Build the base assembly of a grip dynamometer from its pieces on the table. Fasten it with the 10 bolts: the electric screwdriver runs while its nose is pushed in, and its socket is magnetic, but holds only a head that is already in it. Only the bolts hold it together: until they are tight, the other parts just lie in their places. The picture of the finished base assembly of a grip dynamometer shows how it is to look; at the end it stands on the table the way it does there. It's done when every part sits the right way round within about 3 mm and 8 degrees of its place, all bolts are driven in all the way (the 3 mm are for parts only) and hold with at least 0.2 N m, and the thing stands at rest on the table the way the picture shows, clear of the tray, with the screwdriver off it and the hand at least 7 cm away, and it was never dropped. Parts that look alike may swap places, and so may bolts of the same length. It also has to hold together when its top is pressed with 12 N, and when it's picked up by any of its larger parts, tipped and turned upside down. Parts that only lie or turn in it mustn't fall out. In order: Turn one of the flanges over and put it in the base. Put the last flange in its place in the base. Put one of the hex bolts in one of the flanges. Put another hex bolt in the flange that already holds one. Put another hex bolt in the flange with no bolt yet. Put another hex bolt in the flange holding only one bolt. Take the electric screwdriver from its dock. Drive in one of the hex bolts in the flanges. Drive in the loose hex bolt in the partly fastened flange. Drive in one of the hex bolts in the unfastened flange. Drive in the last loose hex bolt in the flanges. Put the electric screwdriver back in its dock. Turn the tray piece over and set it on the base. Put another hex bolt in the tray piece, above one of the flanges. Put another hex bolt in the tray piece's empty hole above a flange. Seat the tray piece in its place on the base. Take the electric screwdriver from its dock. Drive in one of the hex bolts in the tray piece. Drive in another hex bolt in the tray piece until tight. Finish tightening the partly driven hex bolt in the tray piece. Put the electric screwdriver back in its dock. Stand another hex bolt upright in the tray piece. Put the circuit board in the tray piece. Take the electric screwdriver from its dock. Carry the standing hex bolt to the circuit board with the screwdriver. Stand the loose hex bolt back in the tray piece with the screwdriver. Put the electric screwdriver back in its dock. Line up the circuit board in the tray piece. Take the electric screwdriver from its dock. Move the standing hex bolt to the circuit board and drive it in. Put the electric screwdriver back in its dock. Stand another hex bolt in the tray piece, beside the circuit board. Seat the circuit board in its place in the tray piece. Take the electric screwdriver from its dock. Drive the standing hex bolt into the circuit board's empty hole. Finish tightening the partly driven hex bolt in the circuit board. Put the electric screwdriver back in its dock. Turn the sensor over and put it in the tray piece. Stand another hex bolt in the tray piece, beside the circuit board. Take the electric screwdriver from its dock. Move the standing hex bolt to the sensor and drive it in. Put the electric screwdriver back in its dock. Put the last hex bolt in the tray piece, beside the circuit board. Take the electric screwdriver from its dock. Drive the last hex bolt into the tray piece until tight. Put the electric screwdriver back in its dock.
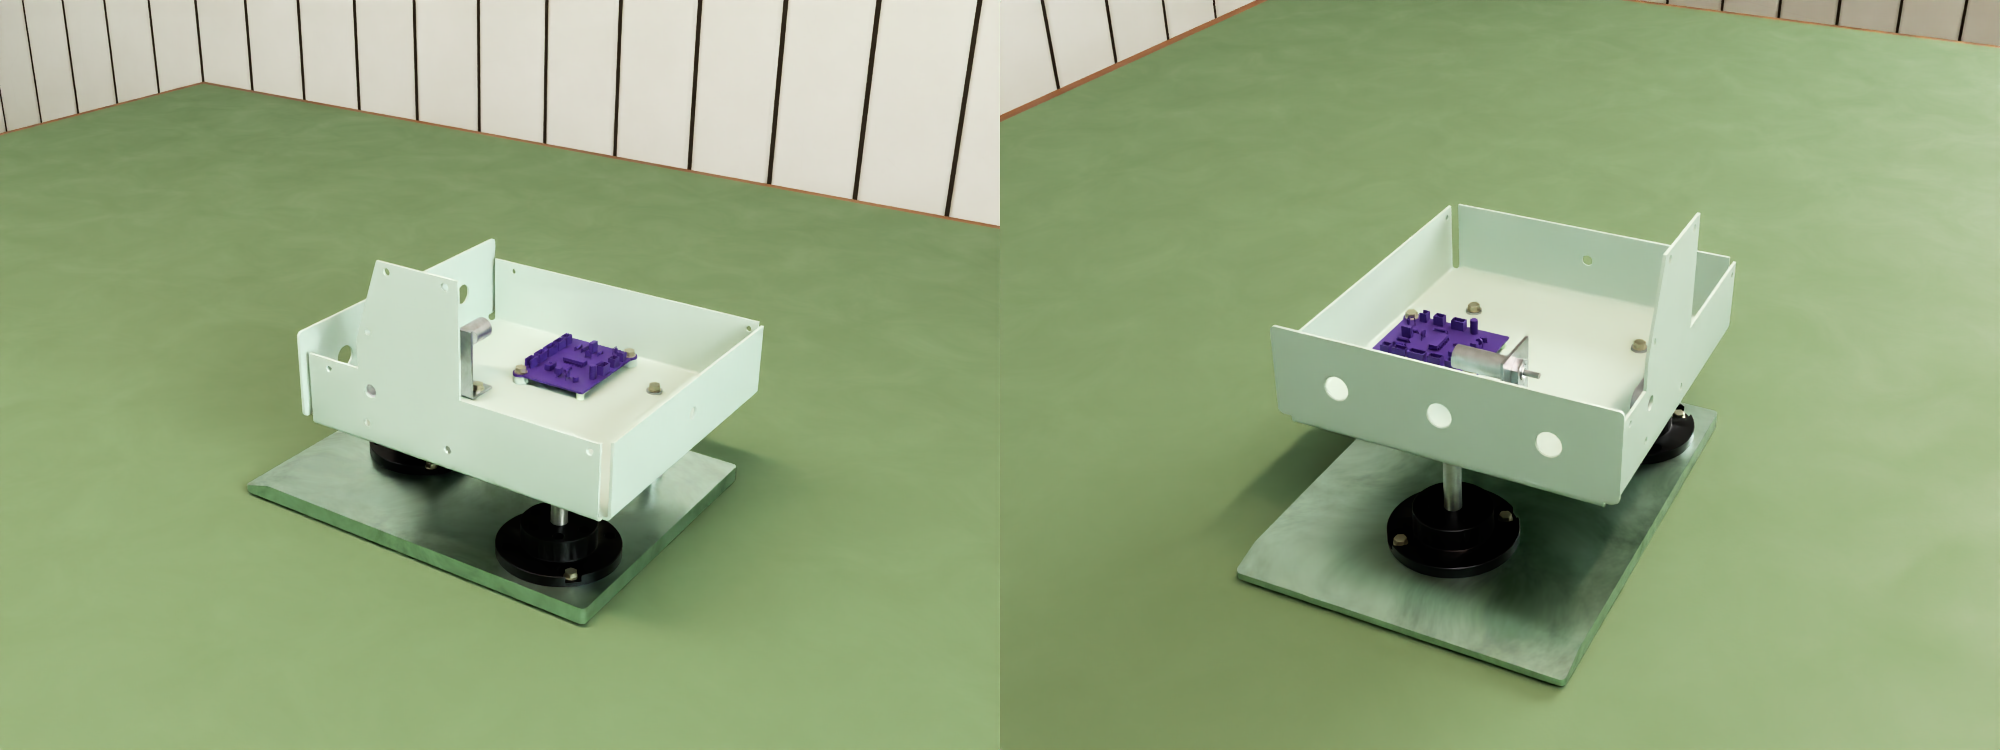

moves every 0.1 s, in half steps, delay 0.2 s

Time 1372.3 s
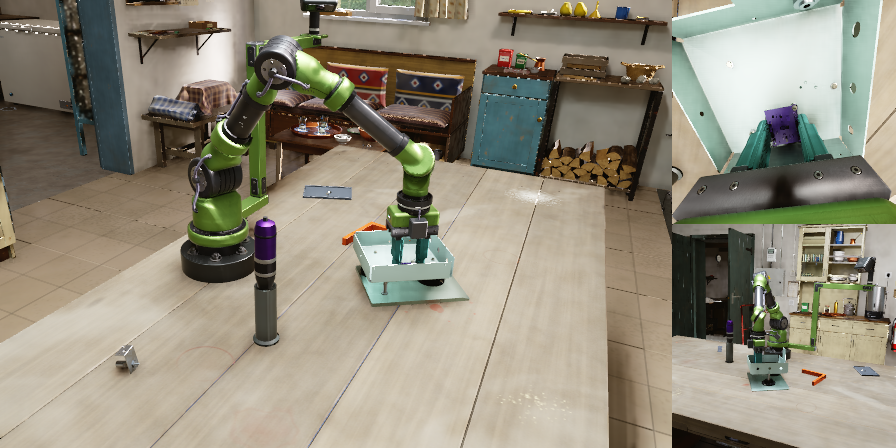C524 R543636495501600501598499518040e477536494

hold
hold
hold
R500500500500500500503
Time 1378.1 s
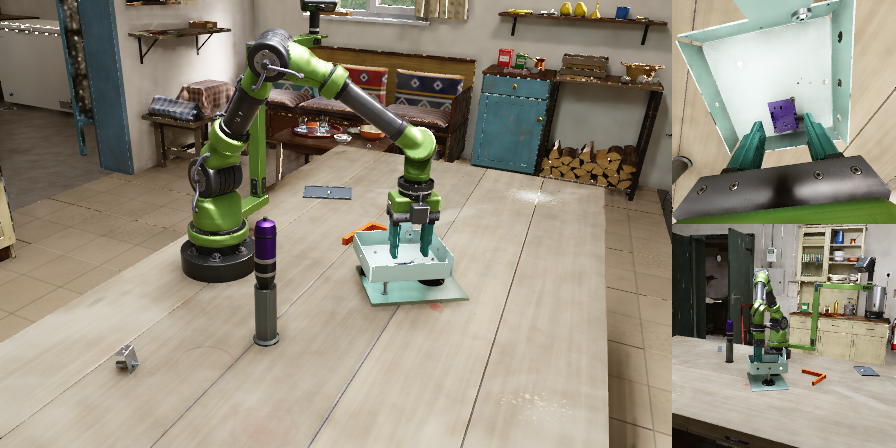C524 R543628495501600501598499518057e474533496

hold
R500500500500500500497
hold
hold
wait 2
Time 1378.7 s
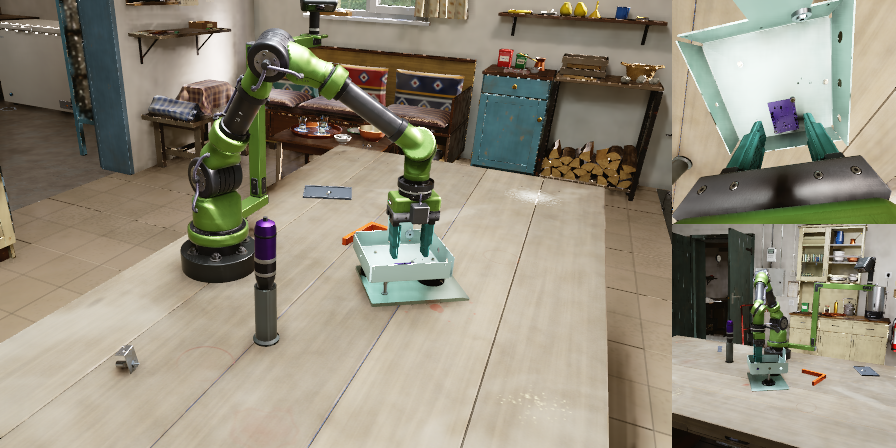C524 R543628495501600501598499518054e474533496

hold
hold
R500500500500500500503
hold
hold
hold
R500500500500500500497
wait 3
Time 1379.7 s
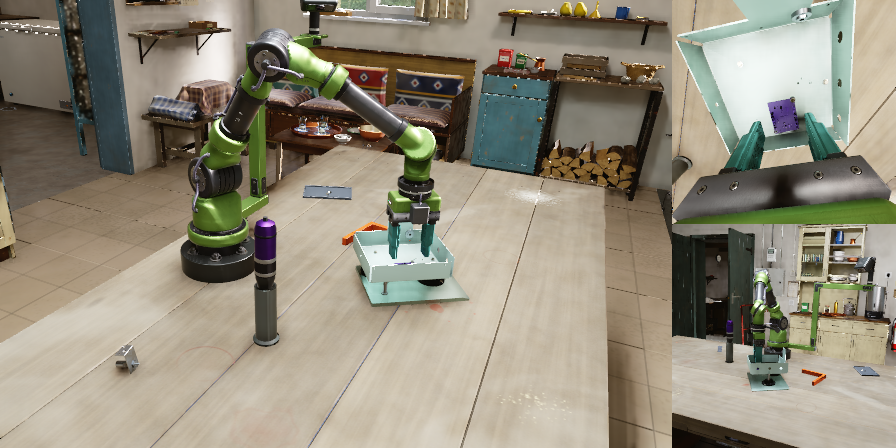C524 R543628495501600501598499518055e474533496

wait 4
R500500500500500500503
hold
hold
hold
R500500500500500500503
R500500500500500500497
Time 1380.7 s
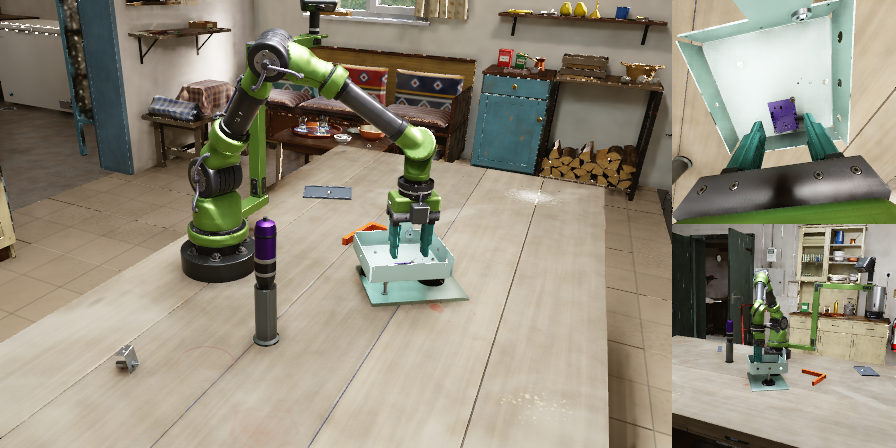C524 R543628495501600501598499518057e474533496

hold
hold
R500500500500500500497
hold
hold
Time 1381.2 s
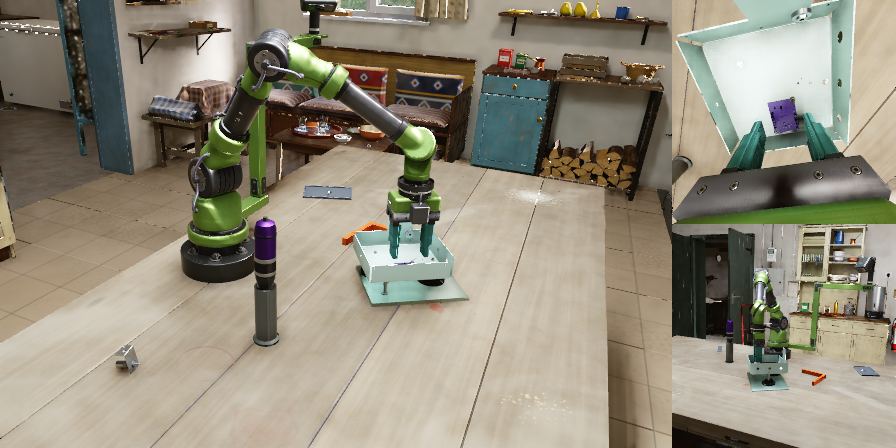C524 R543628495501600501598499518052e474533496

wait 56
R498492501
R495474498
R483454496500500500504
R463440490
R444432487
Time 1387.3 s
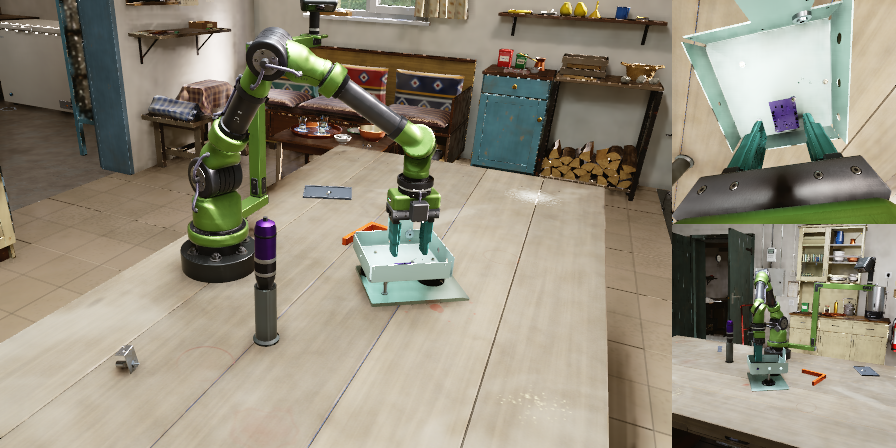C524 R542625495501600501598499518052e471531498

R438424483
R436418482
R436416482
R434416483498498501500
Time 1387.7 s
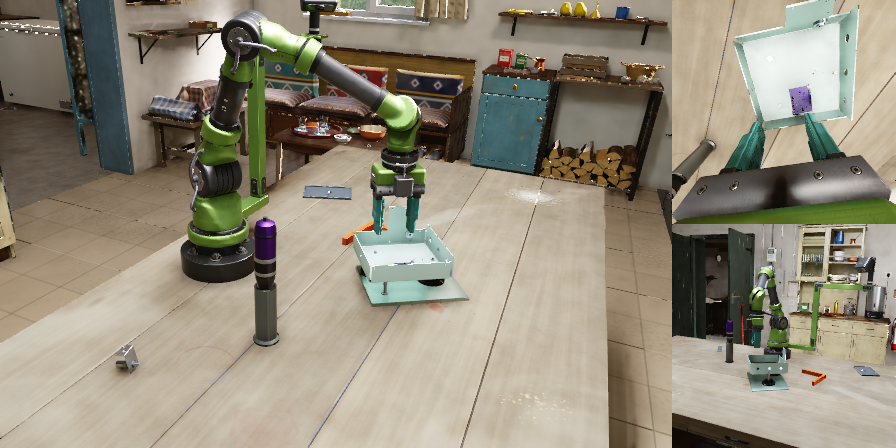C524 R528608491501600500598499518056e457524508

R432418484
R428424481
R421434473501500502505
R413450466501500502504
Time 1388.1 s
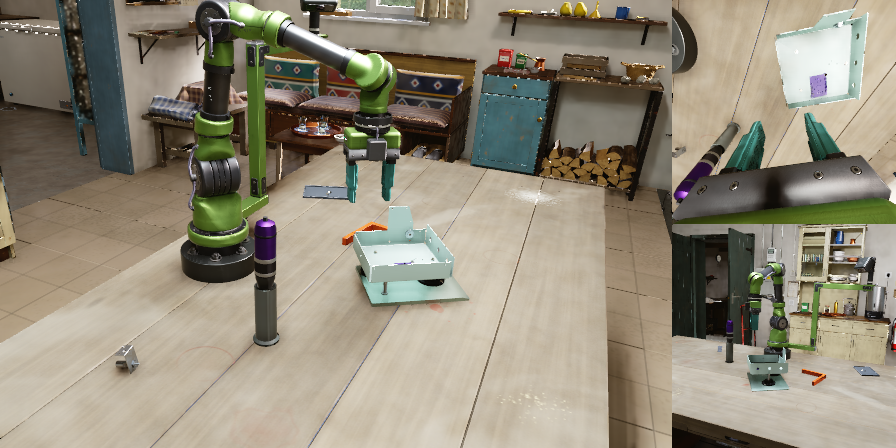C524 R516592488501600499598499519056e445521522

R408470459501498502500
R407486451501498502505e487504540
R410498443
R417508434499500503500
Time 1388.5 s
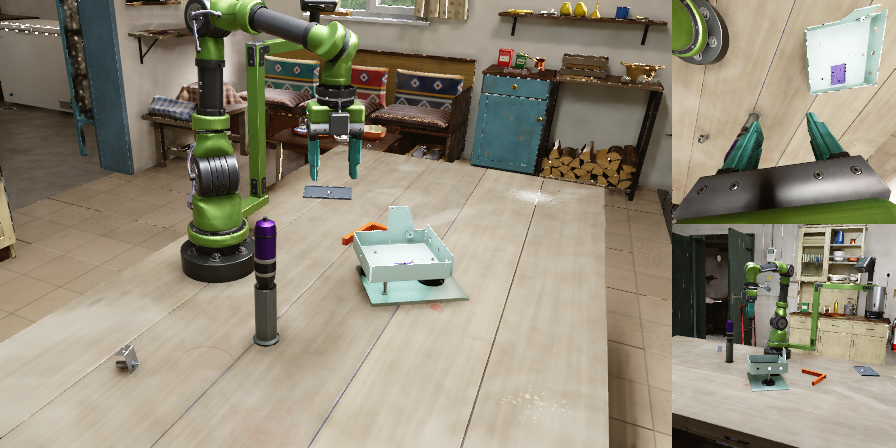C524 R495583479501600500598499520061e439521533

R427518423499498503500
R438524418
R451526423
R466528436498500501500
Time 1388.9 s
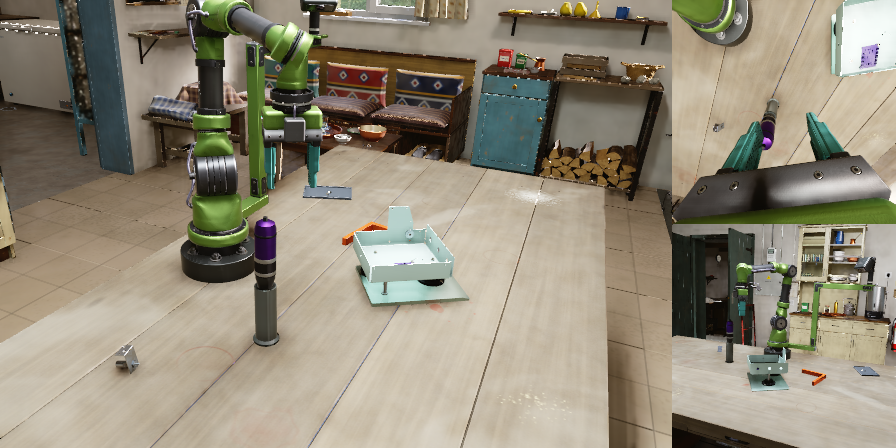C524 R481585466500600500598500520061e440521530

R482528458
R491524480
R497512493
hold
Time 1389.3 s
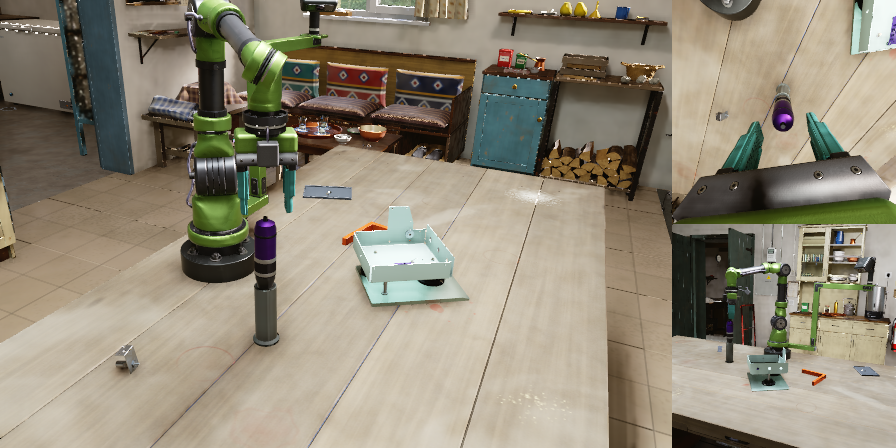C524 R475591454500600500598500521061e442521523

hold
R500500500
hold
hold
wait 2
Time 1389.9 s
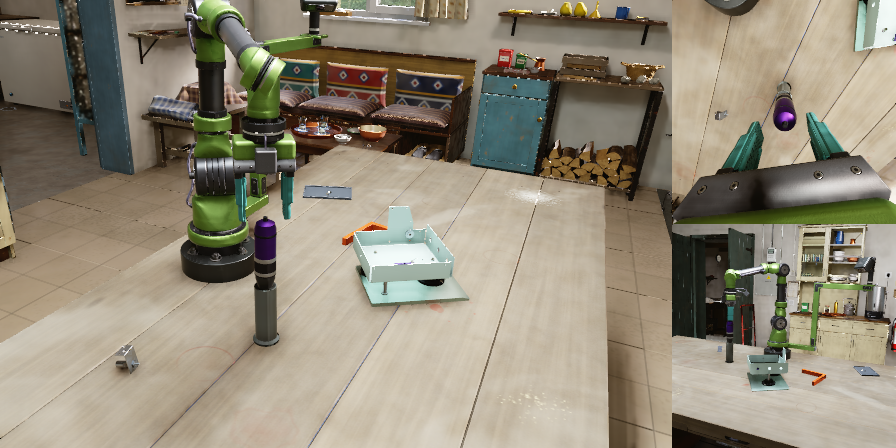C524 R475592454500600499598501520061e442521523

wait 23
R500508500
R500524500
R500540500500498500494
R500554500
R500560500500500500489
R500558500
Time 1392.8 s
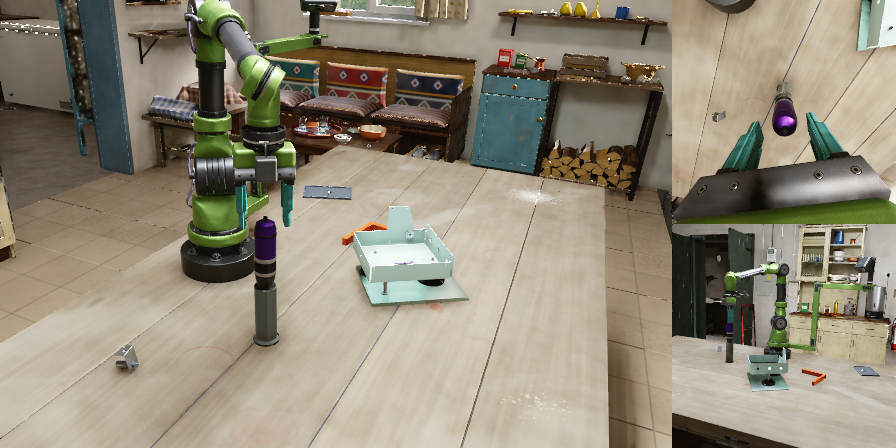C524 R475600454500600499598500521061e442521521

R500550500500500500489
R500540500
R500524500
R500510500
